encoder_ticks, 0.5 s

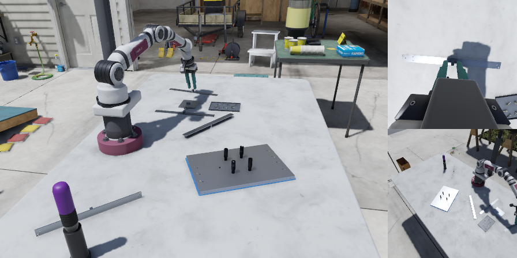R joints -75 68 49 -13 54 -17, 161 597 795, 6 27 -96, 97 -22 0, 22. Camera 501 -946 1355, -19 87 -46, 98 20 -3
1199,2826,2609,1897,2662,1850,22

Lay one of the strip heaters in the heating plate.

1200,2852,2595,1901,2647,1853,22
